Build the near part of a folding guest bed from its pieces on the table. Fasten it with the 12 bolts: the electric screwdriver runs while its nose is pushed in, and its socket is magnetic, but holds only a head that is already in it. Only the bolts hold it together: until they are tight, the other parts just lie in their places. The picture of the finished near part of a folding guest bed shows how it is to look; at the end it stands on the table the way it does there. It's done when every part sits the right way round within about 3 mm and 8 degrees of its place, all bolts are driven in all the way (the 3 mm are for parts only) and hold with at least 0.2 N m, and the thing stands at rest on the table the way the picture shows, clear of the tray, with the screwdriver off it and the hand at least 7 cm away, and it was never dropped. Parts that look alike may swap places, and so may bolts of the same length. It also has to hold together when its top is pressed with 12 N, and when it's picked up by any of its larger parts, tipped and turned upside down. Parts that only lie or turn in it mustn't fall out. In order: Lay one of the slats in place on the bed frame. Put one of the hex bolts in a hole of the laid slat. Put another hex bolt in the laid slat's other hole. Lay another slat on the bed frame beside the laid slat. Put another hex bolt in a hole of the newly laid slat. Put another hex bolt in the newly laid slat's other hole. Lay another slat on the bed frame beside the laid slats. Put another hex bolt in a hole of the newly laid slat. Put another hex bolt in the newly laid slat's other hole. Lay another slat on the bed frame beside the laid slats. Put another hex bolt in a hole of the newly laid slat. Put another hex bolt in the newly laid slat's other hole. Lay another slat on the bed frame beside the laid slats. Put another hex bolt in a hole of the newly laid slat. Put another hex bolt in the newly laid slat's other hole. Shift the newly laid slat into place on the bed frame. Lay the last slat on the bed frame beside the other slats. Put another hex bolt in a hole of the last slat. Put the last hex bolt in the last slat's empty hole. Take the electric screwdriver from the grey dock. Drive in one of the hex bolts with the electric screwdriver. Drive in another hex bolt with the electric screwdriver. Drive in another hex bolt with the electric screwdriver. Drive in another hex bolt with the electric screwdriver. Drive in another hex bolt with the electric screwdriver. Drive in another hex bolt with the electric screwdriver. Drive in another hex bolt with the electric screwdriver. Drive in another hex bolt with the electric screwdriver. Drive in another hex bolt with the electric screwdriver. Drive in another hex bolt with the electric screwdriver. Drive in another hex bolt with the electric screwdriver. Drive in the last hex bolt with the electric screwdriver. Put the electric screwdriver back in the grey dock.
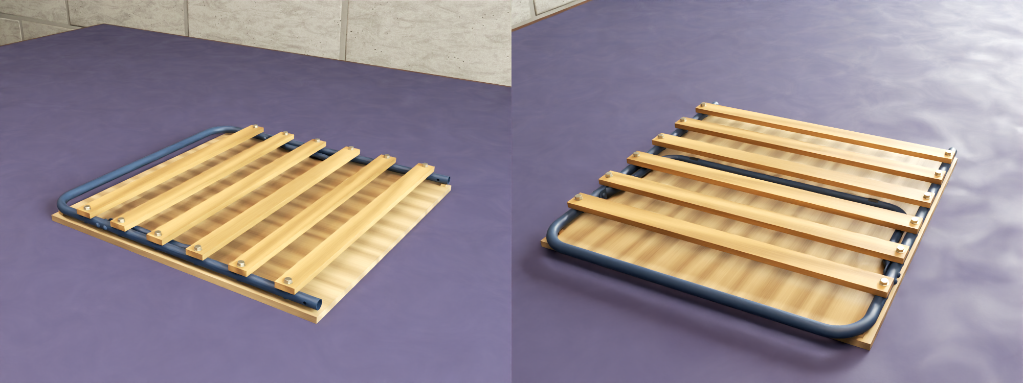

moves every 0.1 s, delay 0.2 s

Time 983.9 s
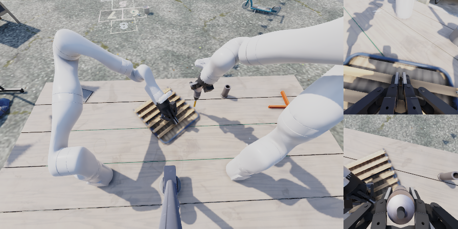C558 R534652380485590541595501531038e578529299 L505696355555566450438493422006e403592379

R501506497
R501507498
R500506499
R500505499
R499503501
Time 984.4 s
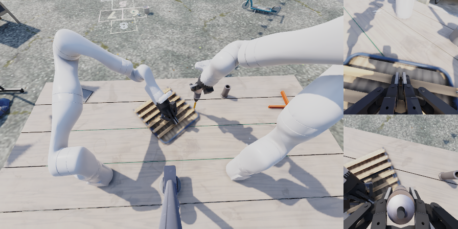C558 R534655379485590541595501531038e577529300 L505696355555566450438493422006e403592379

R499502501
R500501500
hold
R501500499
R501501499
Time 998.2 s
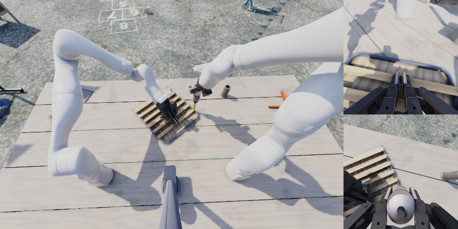C558 R533658380486590541595501532038e574529303 L505696356556567450438494422007e403592379

hold
hold
hold
hold
hold
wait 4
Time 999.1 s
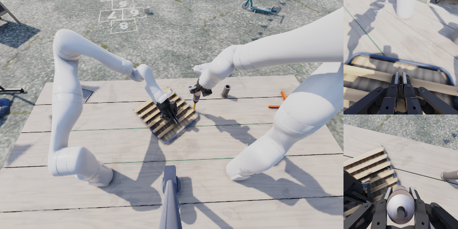C558 R533658380486590541595501532038e574529303 L505696356556567450438493422007e403592379

hold
hold
hold
hold
R500501499
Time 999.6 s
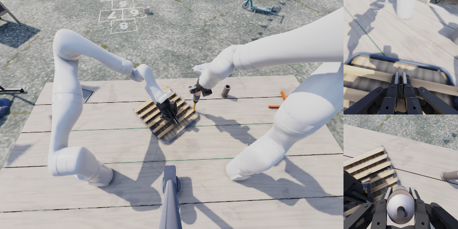C558 R533658380486590541595501532038e574529303 L505696356556567450438493422007e403592379

R500498499
R500495499
R501493499 L499506498
R500488498 L499503497
R500482495499501500500 L499501497
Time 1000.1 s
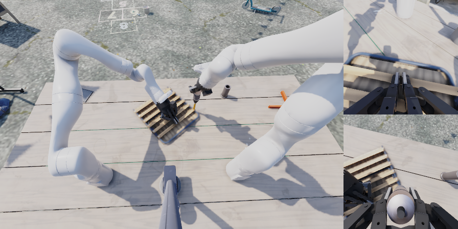C558 R534657380485590541595501532038e575529302 L505696356556567450438493422007e403592379

R499481490500503500500 L498498500
R499483483500505500500 L495496504
R498486477500507500500 L490495513
R498489473500508500500 L485497517
R496492472500508500500 L484500517
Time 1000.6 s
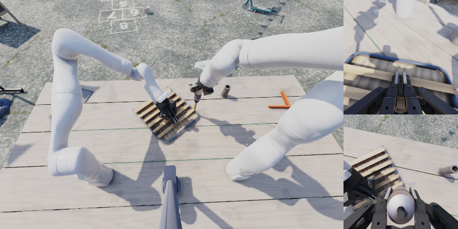C558 R533649373488590541597501525038e580528293 L503695357555567450438493422007e401591378

R494493472501508500500 L488502513
R492493473501508500500 L493504507
R492493472500508500500 L498504503
R490494472499508500500 L500504501
R487496471500508500500 L500503500
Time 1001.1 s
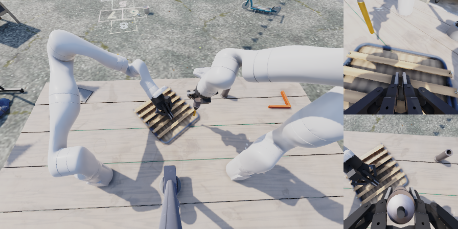C558 R530646358495590543599501510038e585528287 L498696363555567450438492422007e398593378

R484497472500508500500 L499504500
R481498472500508500500 L499506500
R476498473499508500500
R471499474500508499500
R463501477500508499500
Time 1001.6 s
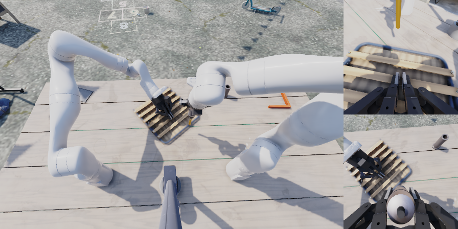C558 R521644344501590544600501495038e582528290 L498696363555566450438493422006e397593379

R456503479500508500500
R451503484500507500500
R450504488500505500500
R452506494500503500500e451513515
R457508498500502500500
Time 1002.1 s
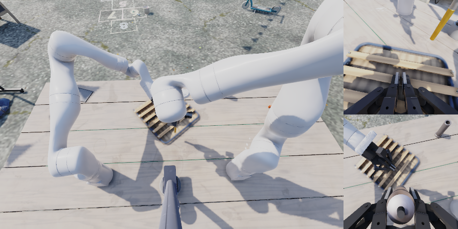C558 R499646334507590544598501482038e559531304 L498696363555566450438493422006e397593379

R466508501
R474507502
R485507501500500501500
R494507501
R499504500
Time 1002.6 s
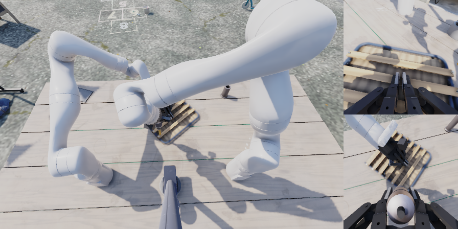C558 R482650334509590543598500480038e542537309 L498696363556566450438493422006e397593379

hold
hold
hold
hold
hold
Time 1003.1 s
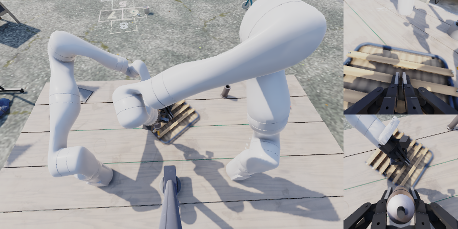C558 R482651334508590543598501480038e542537309 L498696363556566450438493422006e397593379

hold
hold
hold
hold
hold
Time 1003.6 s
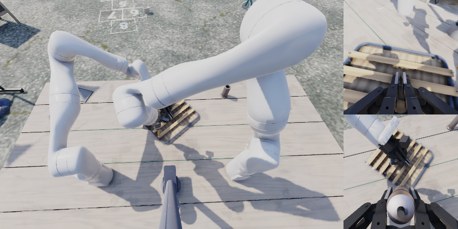C558 R482651334508590543598501480038e542537309 L498696363556566450438493422006e397593379

hold
hold
hold
hold
hold
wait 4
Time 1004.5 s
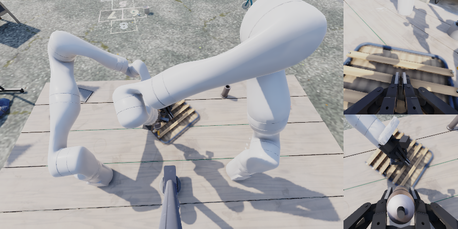C558 R482651334508590543598501480038e542537309 L498696363556566450438493422006e397593379

hold
hold
hold
hold
hold
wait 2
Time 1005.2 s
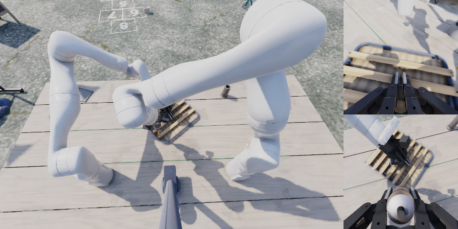C558 R482651334508590543598501480038e542537309 L498696363556566450438493422006e397593379

hold
hold
hold
hold
hold
hold
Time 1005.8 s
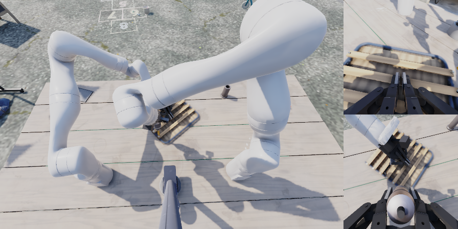C558 R482651334508590543598501480038e542537309 L498696363556566450438493422007e397593379

hold
hold
hold
hold
hold
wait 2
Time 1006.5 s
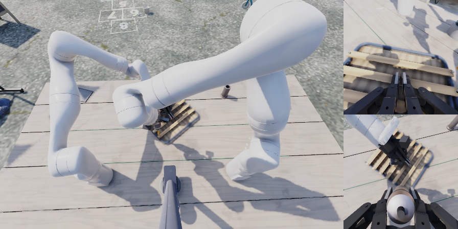C558 R482651334508590543598501480038e542537309 L498696363556566450438493422006e397593379

hold
hold
hold
hold
R499501499
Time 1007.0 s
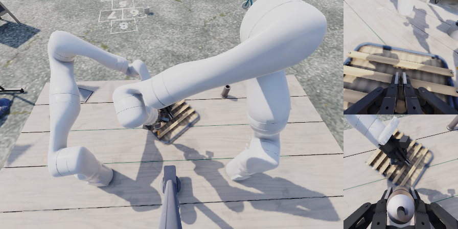C558 R482651334508590543598501480038e542537309 L498696363556566450438493422006e397593379

R498504498
R498507497501500500500
R499507498
R499506499
R500504501
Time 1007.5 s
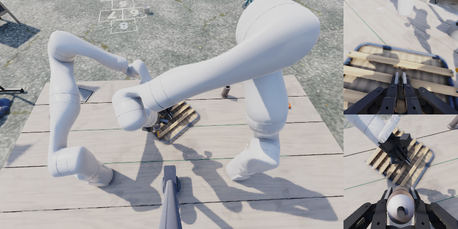C558 R481654333508589544598501480038e539538309 L498696363556566450438493422006e397593379

R500503501
R501502501
hold
R501501499
hold
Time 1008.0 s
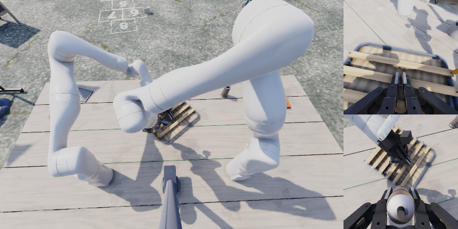C558 R481656334508589544598501480038e539539309 L498696363556566450438493422007e397593379

R501502498
R501503499
R501504499
R500504500
R500505501
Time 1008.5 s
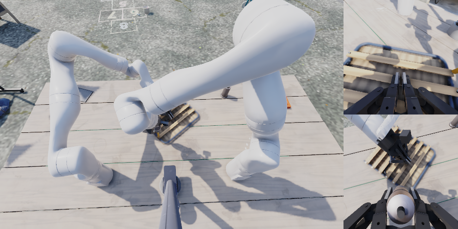C558 R482656333508589544598502480038e539539309 L498696363556566450438493422006e397593379

R500505502
hold
R500501502
R500498501
R500497501
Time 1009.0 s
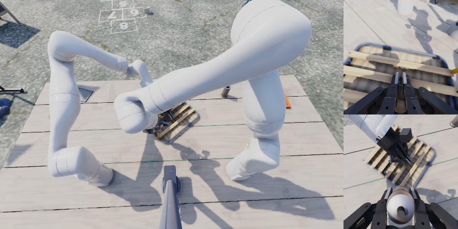C558 R481657333508590544598501480038e538539310 L498696363556566450438493422006e397594379

R500498501
R500498502
hold
hold
R498499501
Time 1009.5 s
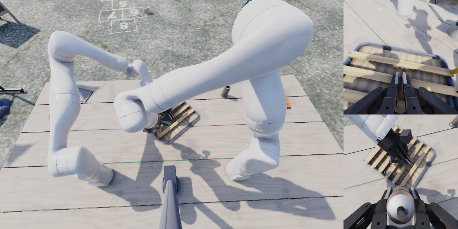C558 R481656334508590543598501480038e539539310 L498696363556566450438493422007e397593379

R498499500501500500500
R500500499
R502500498
R502501499
R502501501
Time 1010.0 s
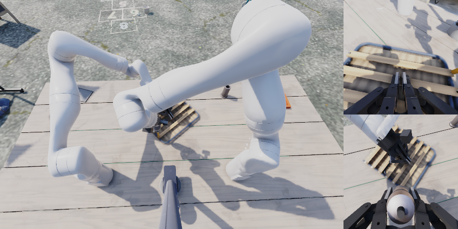C558 R481656333508590543598501480038e539539310 L498696363556566450438493422007e397593379

R500501503
R499501503
R497501502
R498501499
R499500498
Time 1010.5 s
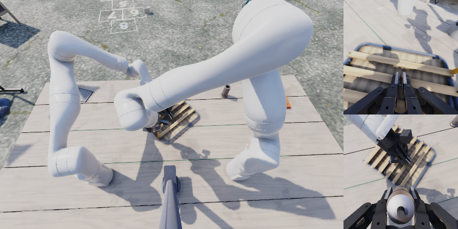C558 R481656334509590543598500480038e538539310 L498696363556566450438493422007e397593379

R502500498
R503500500
R503501502
R501501504
R499501504
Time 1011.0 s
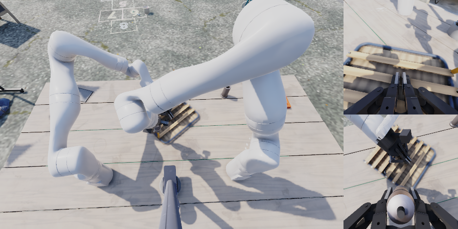C558 R482656334507590543598501480038e539539310 L498696363556566450438493422007e397593379

R499501501
R499501499
hold
hold
hold
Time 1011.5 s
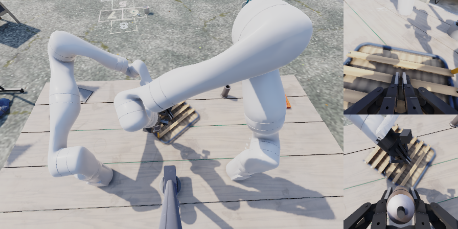C558 R481656334508590543598501480038e538539310 L498696363556566450438493422006e397593379

hold
hold
hold
hold
hold
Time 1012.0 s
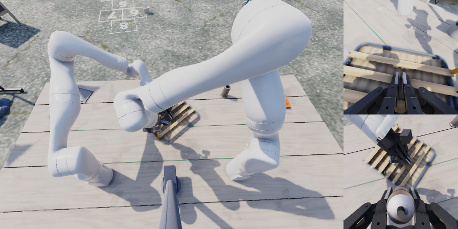C558 R481656334508590543598501480038e538539310 L498696363556566450438493422006e397593379

hold
hold
hold
hold
hold
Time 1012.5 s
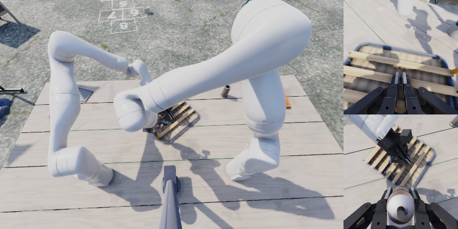C558 R481656334508590543598501480038e538539310 L498696363556566450438493422006e397593379

R500501501
R500502501
R499504501
R499505501
R500504501
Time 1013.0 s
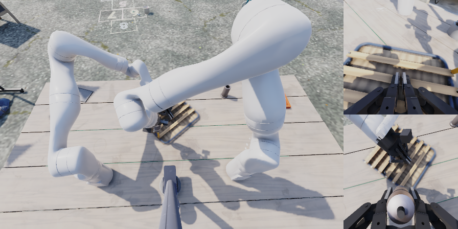C558 R481657334508590543598500480038e538539310 L498696363556566450438493422007e397593379

R500504501
hold
R500503500
hold
R501504500
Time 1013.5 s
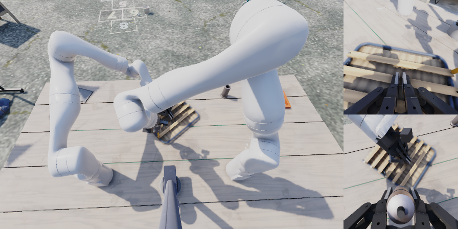C558 R481657334509590543598500480038e538539310 L498696363556566450438493422007e397593379

hold
hold
hold
R500504501
hold
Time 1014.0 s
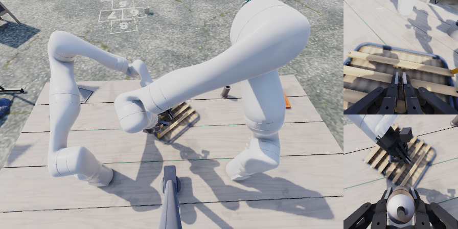C558 R481658334508590543598501480038e538539310 L498696363556566450438493422007e397593379

hold
R500504501
hold
hold
hold
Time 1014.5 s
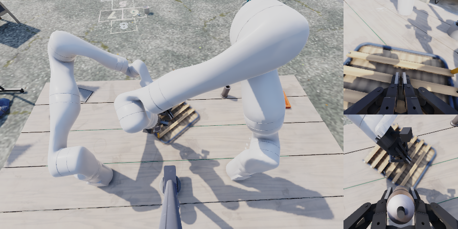C558 R481658334508590543598501480038e538539310 L498696363556566450438493422007e397593379

hold
hold
hold
R500504501
hold
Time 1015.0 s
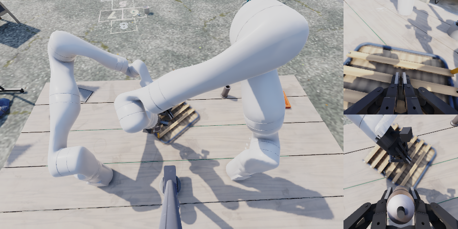C558 R481658334508590543598501480038e538539310 L498696363556566450438493422007e397593379

hold
hold
hold
R500504501
hold
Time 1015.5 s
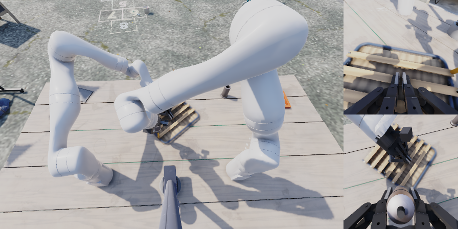C558 R481658334508590543598501480038e538539310 L498696363556566450438493422007e397593379

hold
hold
hold
R500504501
hold
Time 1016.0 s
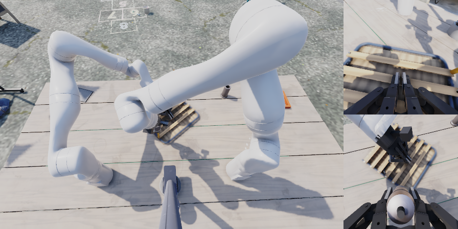C558 R481658334508590543598501480038e538539310 L498696363556566450438493422007e397593379

R500504501
hold
hold
R500504501
hold
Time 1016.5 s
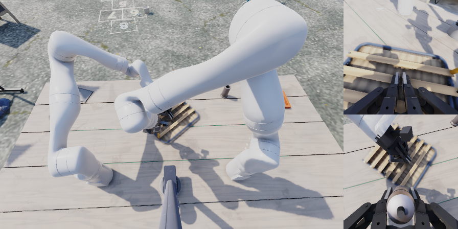C558 R481658334508590543598501480038e537540310 L498696363556566450438493422007e397593379

R500504501
hold
hold
R500504501
hold
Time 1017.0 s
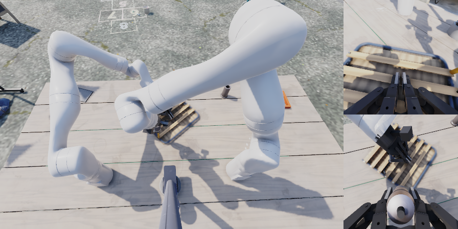C558 R481658334508590543598501480038e537540310 L498696363556566450438493422007e397593379

hold
hold
R500504501
hold
hold
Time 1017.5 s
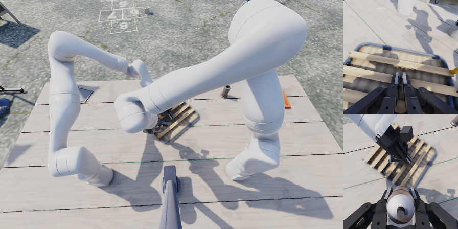C558 R481658334508590543598501480038e537540310 L498696363556566450438493422007e397593379

hold
hold
hold
hold
hold
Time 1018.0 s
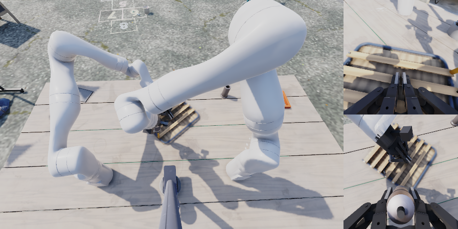C558 R481658334508590543598501480038e537540310 L498696363556566450438493422007e397593379

hold
hold
hold
hold
hold
hold
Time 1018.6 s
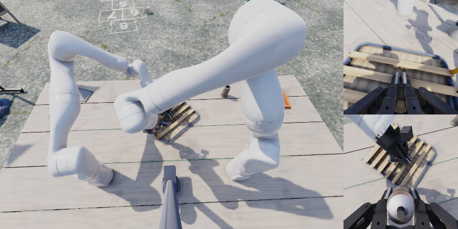C558 R481658334508590543598501480038e537540310 L498696363556566450438493422007e397593379

hold
hold
hold
hold
hold
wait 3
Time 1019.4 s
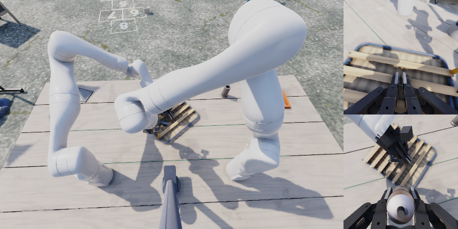C558 R481658334508590543598501480038e537540310 L498696363556566450438493422007e397593379

hold
hold
hold
hold
hold
hold
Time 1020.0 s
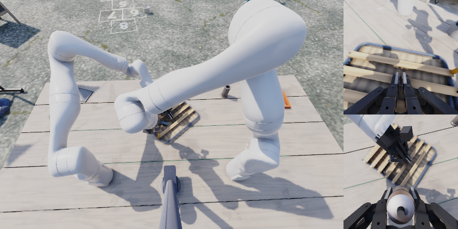C558 R481658334508590543598501480038e537540310 L498696363556566450438493422007e397593379

hold
hold
hold
hold
hold
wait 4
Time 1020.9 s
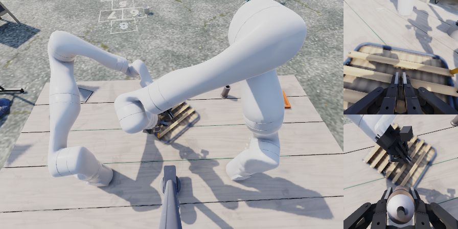C558 R481658334508590543598501480038e537540310 L498696363556566450438493422007e397593379

hold
hold
hold
hold
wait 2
R500501501
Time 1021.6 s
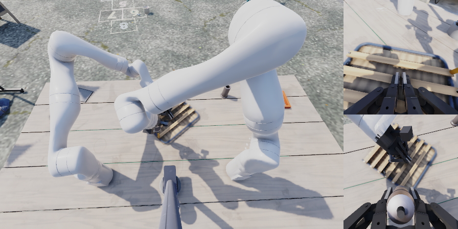C558 R481658334508590543598501480038e537540310 L498696363556566450438493422007e397593379

R500497501
R499494501
R499493501
R499488501
R497482503
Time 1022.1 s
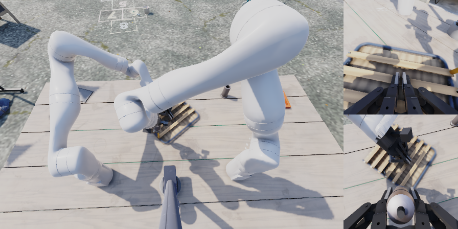C558 R481657334508590543598500480038e538539310 L498696363556566450438493422006e397593379

R491479509
R486480516
R484486519
R485497517
R490505511
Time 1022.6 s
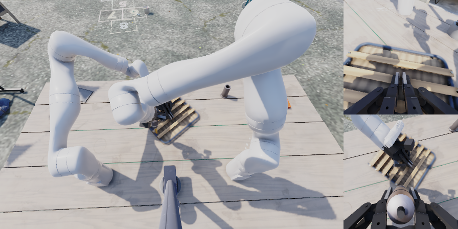C558 R477649339508590544598501480038e539539312 L498696363556566450438493422007e397593379

R496507505
R499506501
hold
hold
hold
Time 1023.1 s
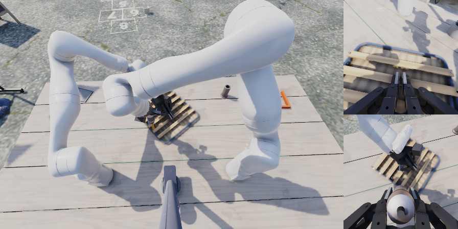C558 R474652343508590544598501480038e536541313 L498696363556566450438493422007e397593379

hold
hold
hold
hold
hold
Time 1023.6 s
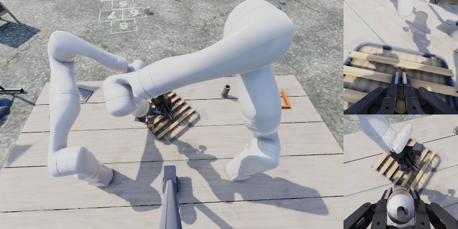C558 R474651343508590544598501480038e536541313 L498696363556566450438493422007e397593379

hold
hold
hold
hold
hold
hold
